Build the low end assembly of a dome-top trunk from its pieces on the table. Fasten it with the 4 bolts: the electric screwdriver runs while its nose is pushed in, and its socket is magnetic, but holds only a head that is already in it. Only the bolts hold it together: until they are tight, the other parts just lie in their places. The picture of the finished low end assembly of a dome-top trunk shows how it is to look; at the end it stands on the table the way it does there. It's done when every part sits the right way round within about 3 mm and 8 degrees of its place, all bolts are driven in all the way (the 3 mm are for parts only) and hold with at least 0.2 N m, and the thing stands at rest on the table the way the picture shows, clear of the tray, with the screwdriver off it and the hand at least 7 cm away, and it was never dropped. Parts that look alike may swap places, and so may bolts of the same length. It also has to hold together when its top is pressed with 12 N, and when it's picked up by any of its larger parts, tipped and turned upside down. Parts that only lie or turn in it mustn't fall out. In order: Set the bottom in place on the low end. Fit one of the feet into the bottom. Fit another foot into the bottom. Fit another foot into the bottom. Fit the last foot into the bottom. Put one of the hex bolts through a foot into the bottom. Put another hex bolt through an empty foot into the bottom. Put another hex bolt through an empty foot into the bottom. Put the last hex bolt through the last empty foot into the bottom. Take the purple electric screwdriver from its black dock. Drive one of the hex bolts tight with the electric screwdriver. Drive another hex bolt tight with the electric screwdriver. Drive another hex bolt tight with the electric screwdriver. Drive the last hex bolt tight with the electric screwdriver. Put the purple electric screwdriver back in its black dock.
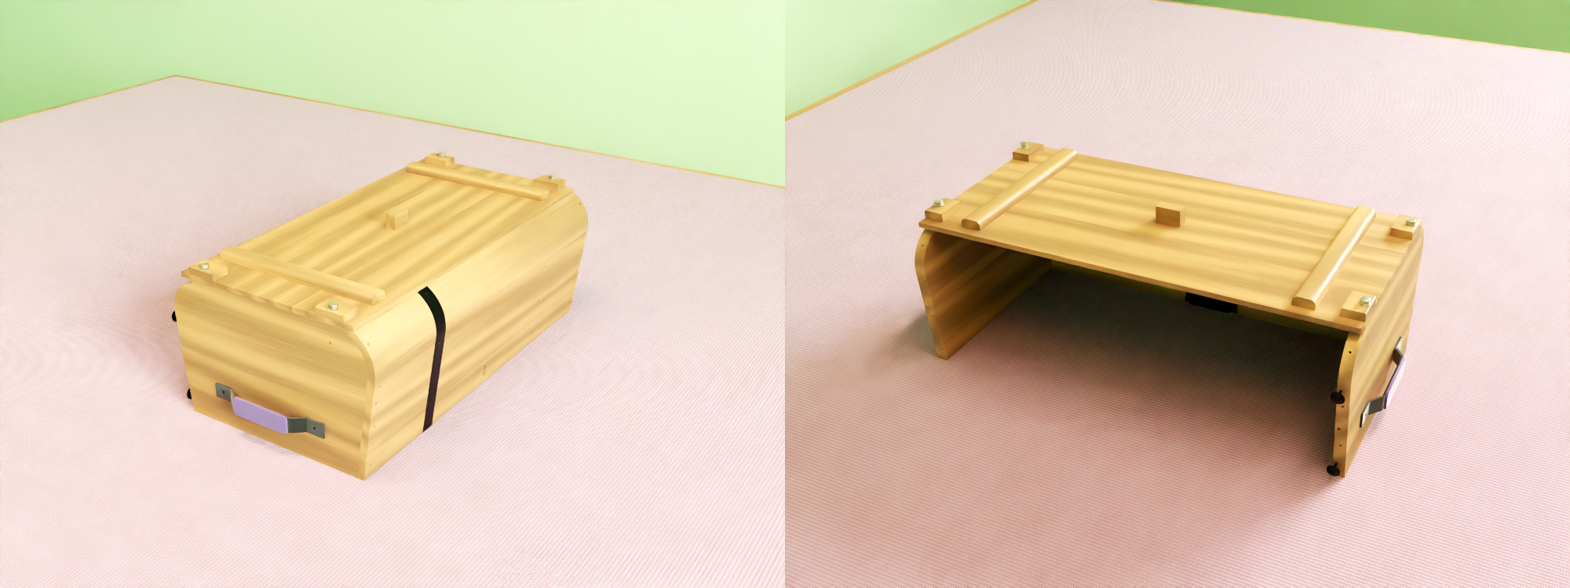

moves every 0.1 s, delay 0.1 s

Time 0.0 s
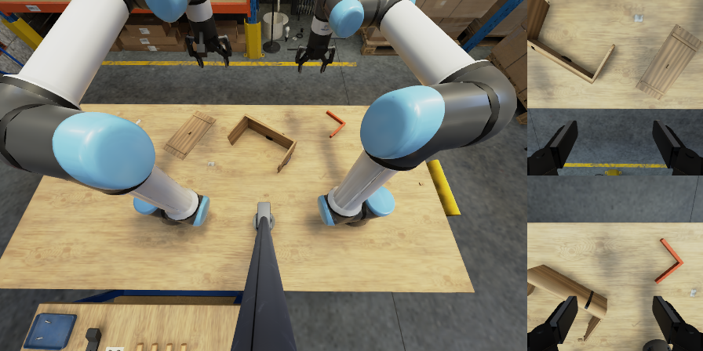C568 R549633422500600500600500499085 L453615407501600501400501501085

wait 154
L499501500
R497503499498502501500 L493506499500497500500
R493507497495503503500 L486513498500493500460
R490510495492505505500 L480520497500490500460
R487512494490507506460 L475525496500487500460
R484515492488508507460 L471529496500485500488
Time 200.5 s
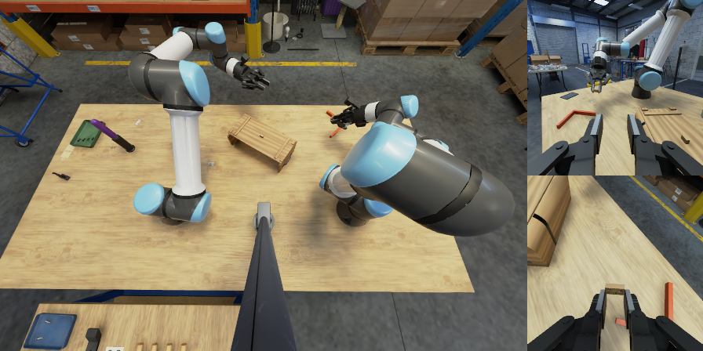C568 R582671392445571544553490584021 L501650423582503443443501418030

R452490515509500516500 L514498491
R451491515509500517500 L513500491
R452490515509500517500 L511499492
R454490514509500517500 L508500495500500500500
R455490514509500517500 L504500497
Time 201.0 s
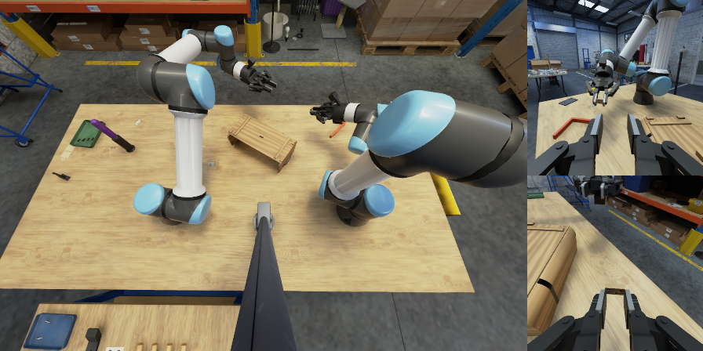C568 R557665400430547553557493582021 L509650419582500443443501418030

R456491513509499517500 L502500498
R456493513509498517500
R458493513509498516500
R461493513508499515500
R466493511507499513500
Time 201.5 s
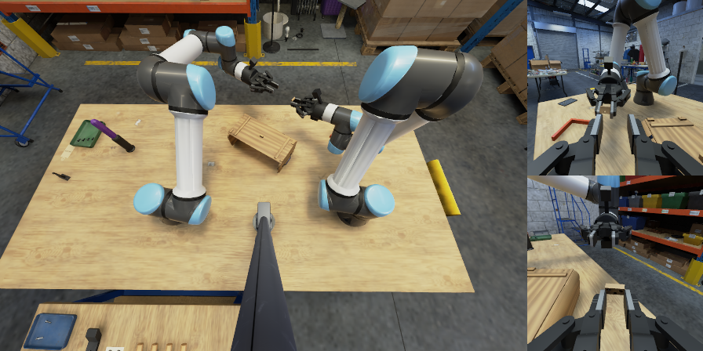C568 R533660408421519558558497581021 L510650418582500443443501418030

R472494508506499511500
R478495506505499509500
R484497504503500506500
R492499502502500503500
hold
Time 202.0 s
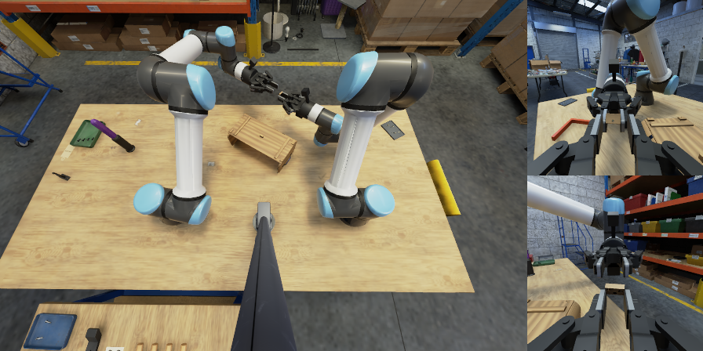C568 R519656412418500558558500582021 L510650418582500443443501418030

hold
hold
hold
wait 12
L501500499
L504500497
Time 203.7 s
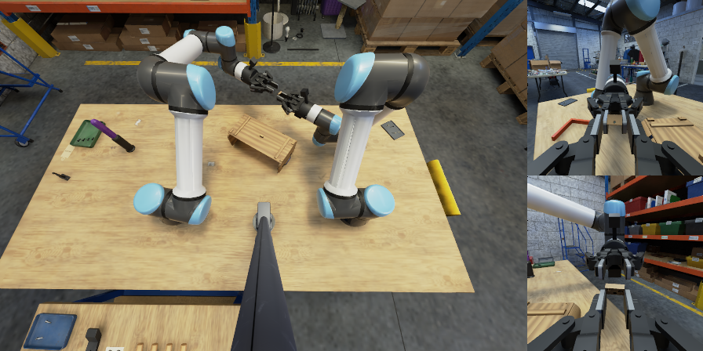C568 R519656413418499558558500582021 L510650418582500443443501418030

L506500496
L506500496
L505500496
L505499497
L506499497
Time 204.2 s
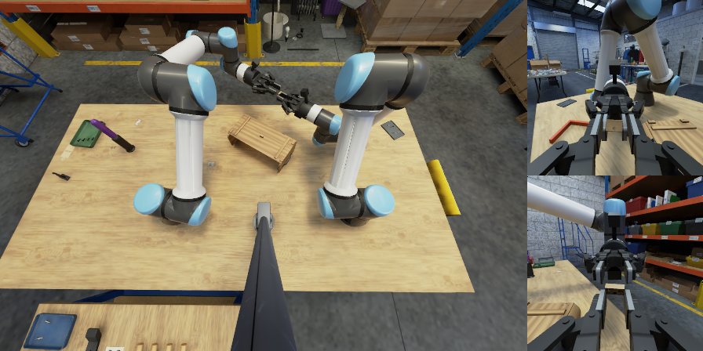C568 R519656413418499558558500582021 L513650416582500442442501418030

L506500496
L504500497
hold
hold
hold
hold
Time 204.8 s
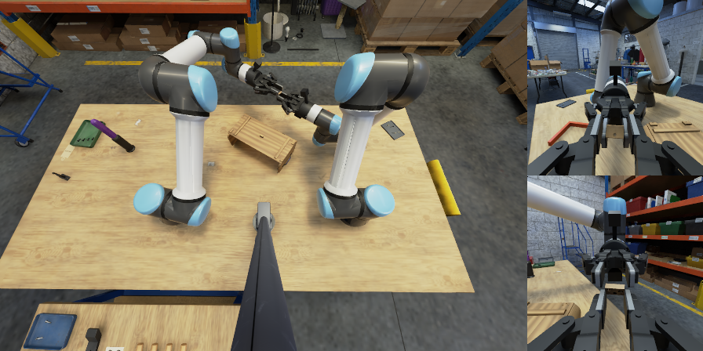C568 R519656413418499558558500582021 L515650415582500443443501418030

hold
hold
hold
hold
hold
hold
hold
hold
hold
hold
hold
hold
L500500500500500500470
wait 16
R500500500500500500514
R500500500500500500509
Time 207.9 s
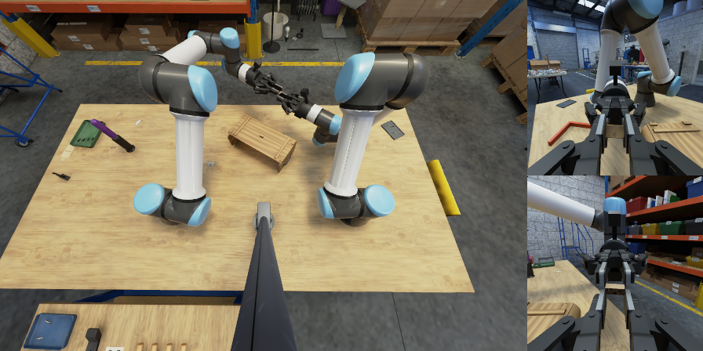C568 R519656413418499558558500582021 L515650415582500443443501418021

hold
hold
hold
hold
R500500500500500500505
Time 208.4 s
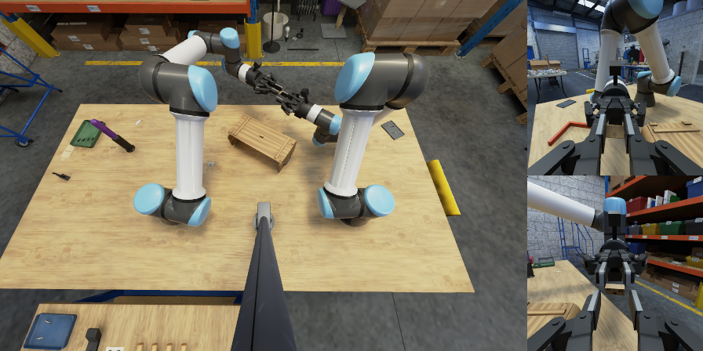C568 R519656413418499558558500582035 L515650415582500443443501418021

hold
hold
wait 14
R501500499 L499500501
R507500495 L495500504
R513501490 L491500507
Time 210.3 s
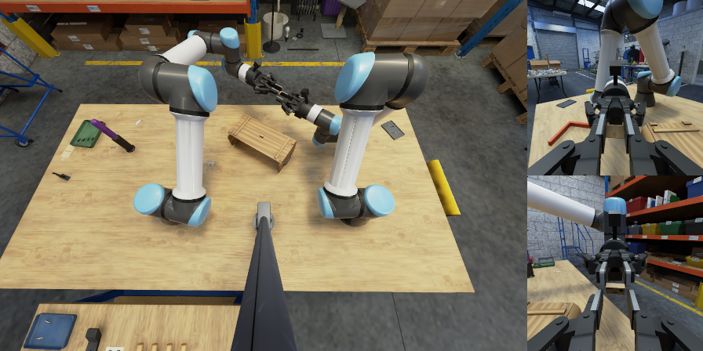C568 R519656412418499558558500582030 L515650415582500443443501418021

R517501487499500500500 L487500509
R520501488497500500500 L485500510500500501500
R527502492492500500500 L482501508502500503500
R533505496488500500500 L480503504505500506500
R538507498484500499500 L476505500508500511500
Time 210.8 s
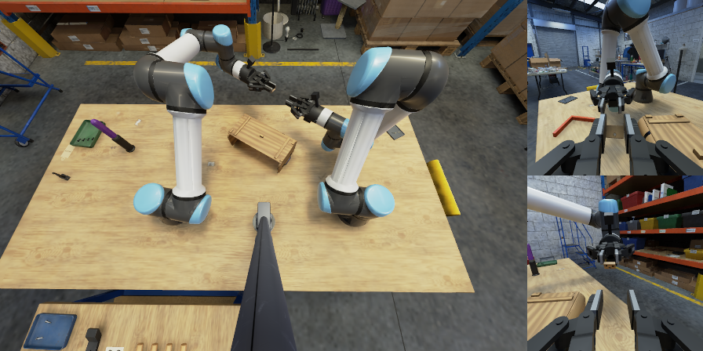C568 R531657407419504558559506581030 L507650419582503443443501418021

R541508500481501499479 L475506496510500514500
R540509502480502499500 L477505495510499515500
R537510503481502499500 L480505494510499515500
R536510502481503498500 L480505493510499515500
R537510500481505497500 L480506493510499515500
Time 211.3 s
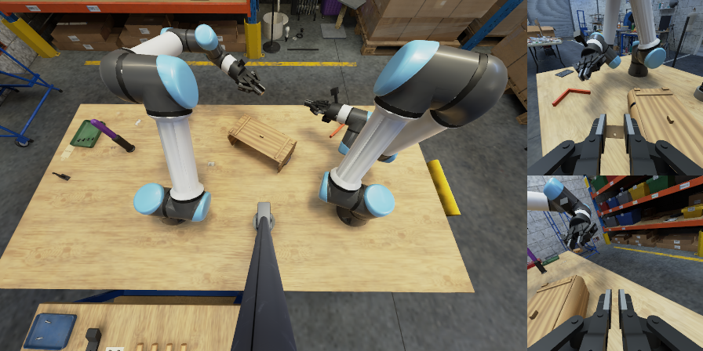C568 R553662407420522556560533573008 L494653417578531446443500418021

R538511499480505497500 L479506493511499515500
R542512501478506497500 L478506491512500516500
R546512502476508496500 L477506490512500517500
R549511501476509495500 L476508490512499518500
R550510499476509495500 L476509490512499518500
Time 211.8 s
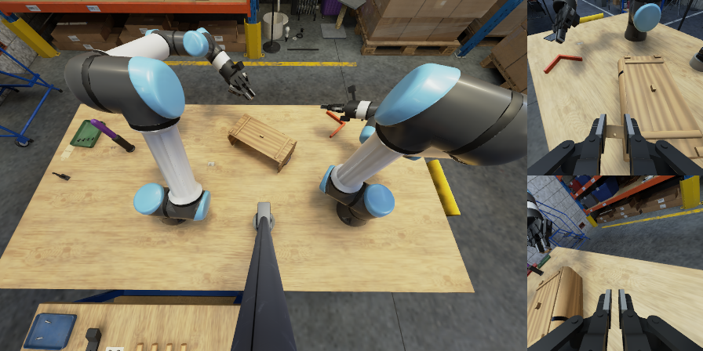C568 R576669408426544551567555549008 L482657413566561455444500417021

R548511499477510494500 L477509490512499516500
R548511501477511494500 L478510491511499515500
R548513503478512494500 L481511493509499514500
R548514503479513494500 L486512494507500511500
R550513502479513494500 L492514496505501507500
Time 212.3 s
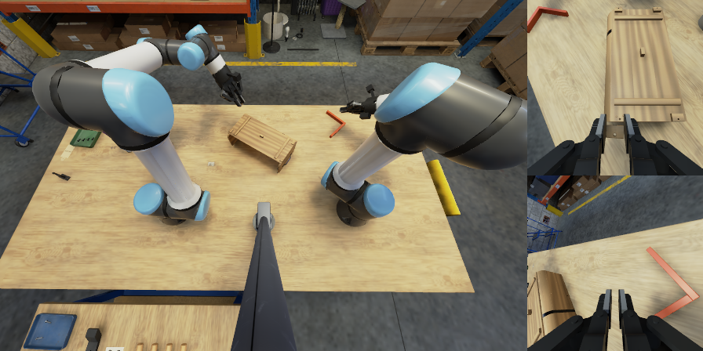C568 R602675408439568542577563510008 L471662408547583470446501416021

R550512502480514494500 L496515498503500504500
R549512502481515493500 L499515499501500502500
R549512501482515493500 L500515499
R550511501482516492500 L500514500
R551511502483517492500 L500513499
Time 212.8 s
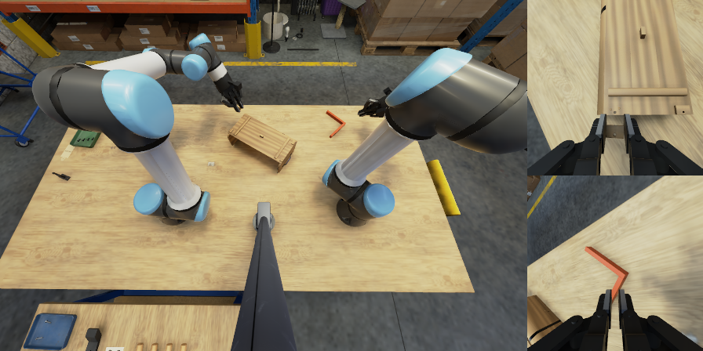C568 R628681409456585529580552468008 L469671408542586473445501416021

R549510503484517491500 L501511499
R549510503484517491500 L501509500
R550510503486517490500 L501505501
R551511502487517489500
R551511503487518489500 L500500500
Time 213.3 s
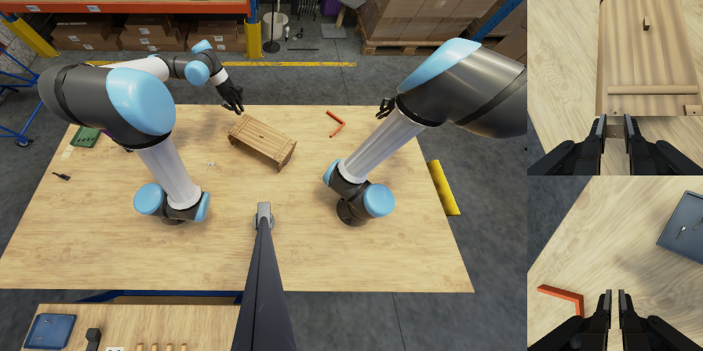C568 R655687410476596513569526433008 L469675408543586473445501416021

R549510504488518489500
R542511503490515490500
R534513502493512491500
R523514501495509493500
R513514501497505495500
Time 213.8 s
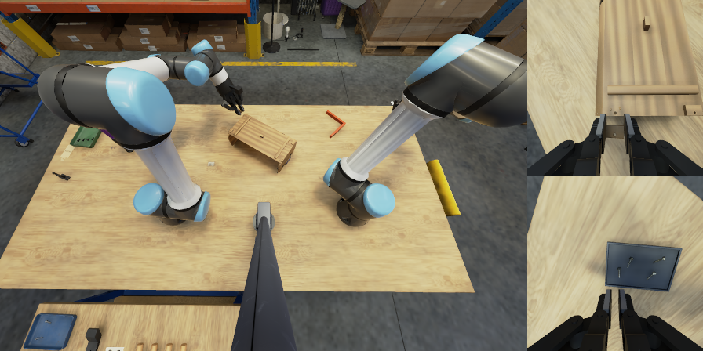C568 R677694410493600500550503414008 L469675408543586473445501416021

R505513501
R500511501
R499506501
R500502500
hold
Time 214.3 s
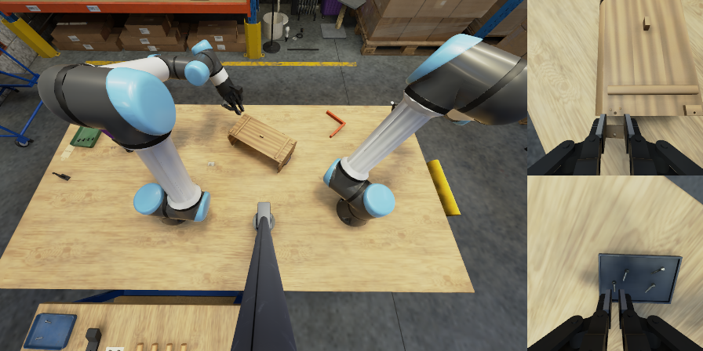C568 R679699411496600498548500412008 L469675408543586473445501416021

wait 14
L501500499
L502501498
L504501498
L504502497
L504502497
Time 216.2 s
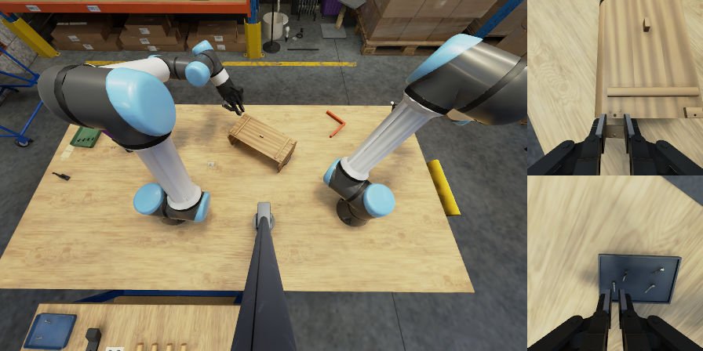C568 R679699411496600498548500412008 L470675407543586473445501416021

L504501497
L504501498
L504502498
L504502497
L504501497
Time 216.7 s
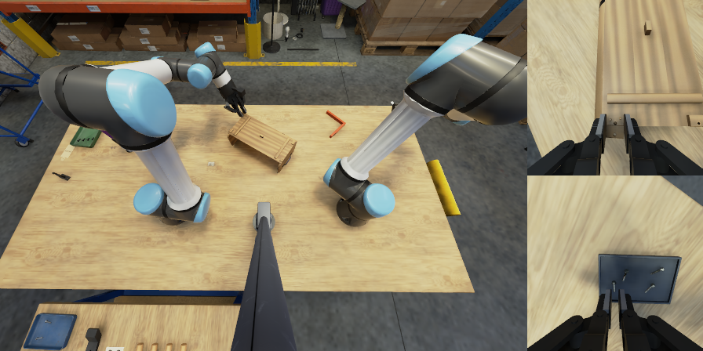C568 R679699411496600498548500412008 L472676406543586473445501416021

L504501497
L504501497
L503501498
hold
hold
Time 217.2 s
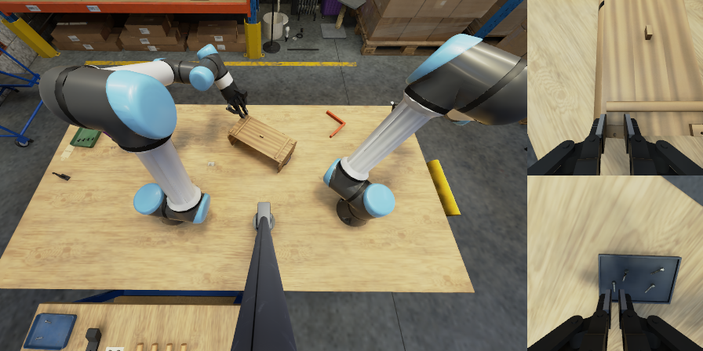C568 R679699411496600498548500412008 L475677404543586473445501416021

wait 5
L500501500
hold
L500502500
hold
hold
hold
L500502500
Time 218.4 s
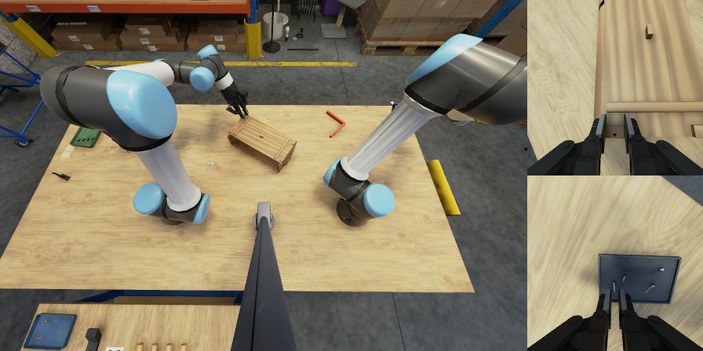C568 R679699411496600498548500412008 L475678404543586473445501416021

hold
hold
hold
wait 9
L500501500500500500515
L500501500500500500509
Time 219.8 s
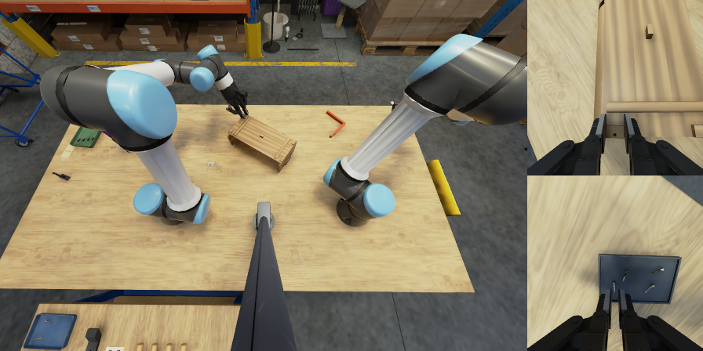C568 R679699411496600498548500412008 L475678404543586473445501416021

L500500500
L500498500
hold
hold
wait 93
R499502500
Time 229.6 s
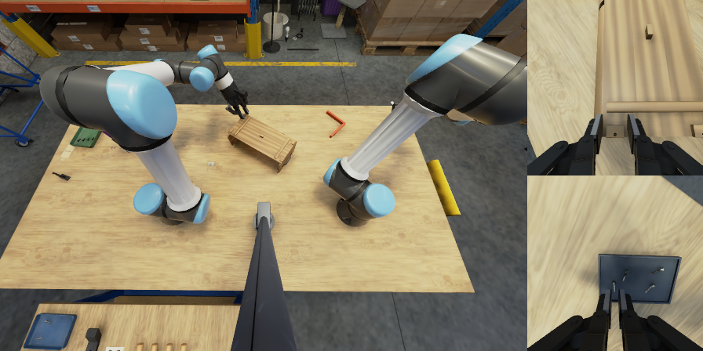C568 R679699411496600498548500412008 L475677404543586473445501416030

R498504500
R497505499500499500500
R497504499
R497504499500499500500
R497505498500499500500
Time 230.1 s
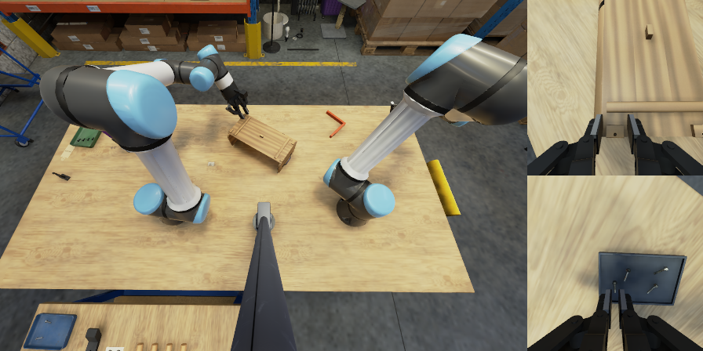C568 R678701410496600498549500413008 L475677404543586473445501416030

R497505498500499500500
R498505499500499500500
R498504500
R498504499500499500500
R498504499
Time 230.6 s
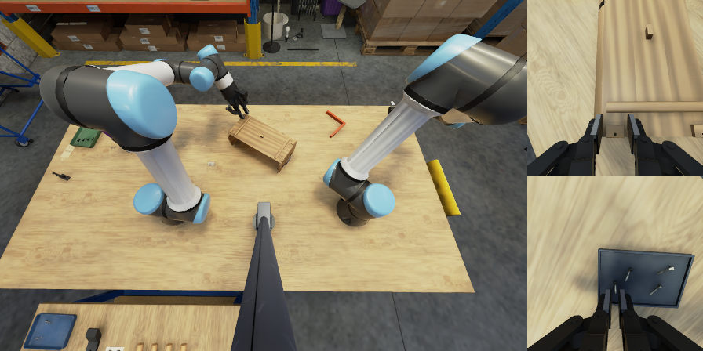C568 R676703410496600498550500414008 L475677404543586473445501416030

R499504500
R499503500
R500502500
R500502500
R500503500
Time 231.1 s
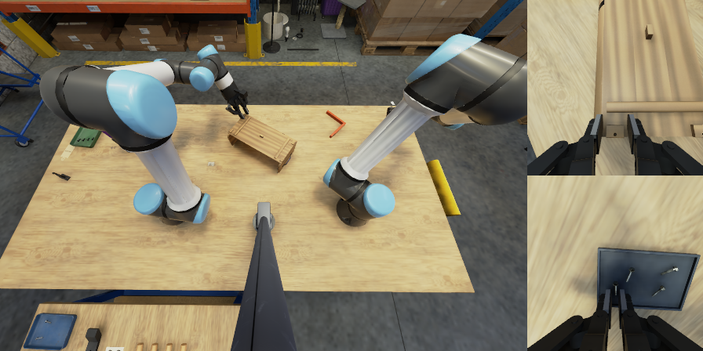C568 R676705410496600498551500414008 L475677404543586473445501416030

R500503500
R500502500
R500502500
R500502500
R500500500
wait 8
R500499500
R500498499
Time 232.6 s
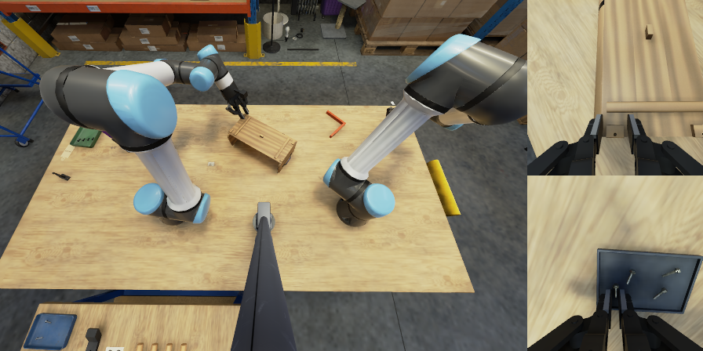C568 R676706410496600498551500414008 L475677404543586473445501416030

hold
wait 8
R500501500
hold
R500502500
hold
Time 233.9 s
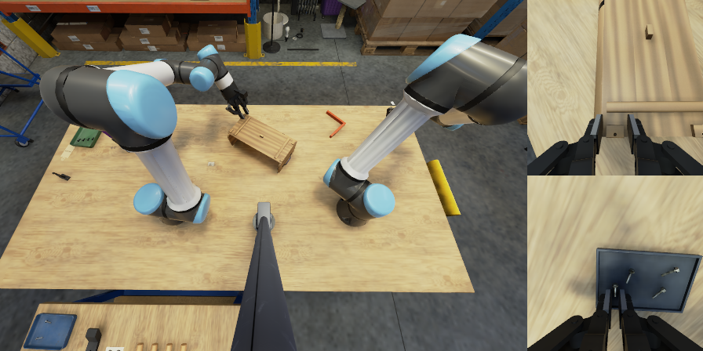C568 R676706409496600498551500414008 L475677404543586473445501416030

R500501500
R500501500
hold
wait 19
R500502500500500500495
hold
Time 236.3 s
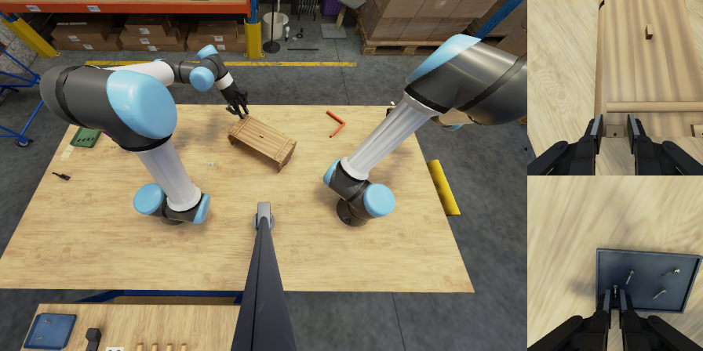C568 R676706409496600498551500414008 L475677404543586473445501416030

R500503499500500500494
R500500499
hold
R500503500
hold
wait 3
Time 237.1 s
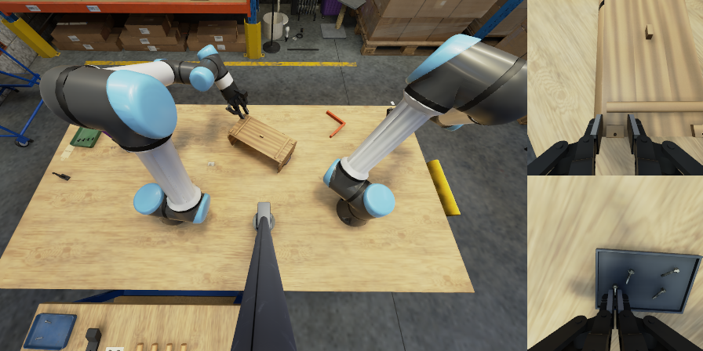C568 R676706409497600498551500414002 L475677404543586473445501416030

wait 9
R499501500 L500499500
R499496500 L500494501
R499489500 L500488501
R495483500501498501500 L500484501
R488482500502495503500 L501483500
R476483500505491506500 L504484501500500501500
